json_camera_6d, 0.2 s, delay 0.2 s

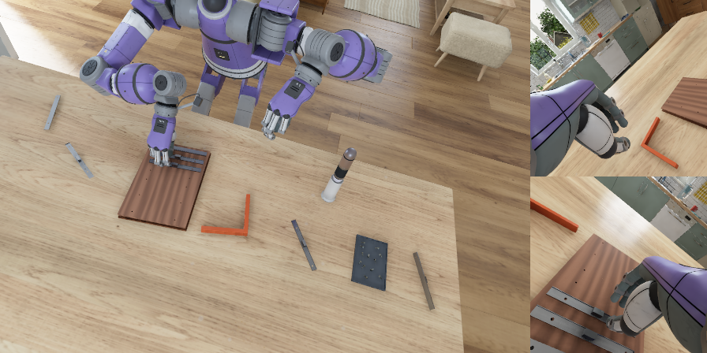R -294 -57 1035, -13 58 80, -22 77 -59, 21, tips 15 29 125, 23 65 125, 6 65 125, -10 40 66. L 21 -113 839, -23 68 70, 54 -51 67, 15, tips 15 -32 124, 24 -62 126, 6 -62 125, -10 -40 66. Base. Camera 902, 13 -58 -81
{"right": {"position": [-0.294, -0.057, 1.035], "rotation": [0.968, 0.249, -0.026, -0.215, 0.775, -0.594], "gripper": 0.021, "thumb": [0.015, 0.029, 0.125], "index": [0.023, 0.065, 0.125], "middle": [0.006, 0.065, 0.125], "ring": [-0.010, 0.040, 0.066]}, "left": {"position": [0.021, -0.113, 0.839], "rotation": [-0.808, -0.533, 0.250, 0.543, -0.509, 0.668], "gripper": 0.015, "thumb": [0.015, -0.032, 0.124], "index": [0.024, -0.062, 0.126], "middle": [0.006, -0.062, 0.125], "ring": [-0.010, -0.040, 0.066]}, "base": [0.000, 0.000, 0.000]}

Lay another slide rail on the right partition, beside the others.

{"right": {"position": [-0.377, -0.069, 1.030], "rotation": [0.914, 0.384, -0.130, -0.384, 0.720, -0.578], "gripper": 0.023, "thumb": [0.015, 0.028, 0.125], "index": [0.023, 0.066, 0.126], "middle": [0.006, 0.066, 0.125], "ring": [-0.010, 0.040, 0.066]}, "left": {"position": [0.020, -0.113, 0.839], "rotation": [-0.808, -0.533, 0.250, 0.543, -0.510, 0.668], "gripper": 0.015, "thumb": [0.015, -0.032, 0.124], "index": [0.024, -0.061, 0.126], "middle": [0.006, -0.062, 0.125], "ring": [-0.010, -0.040, 0.065]}, "base": [0.000, 0.000, 0.000]}
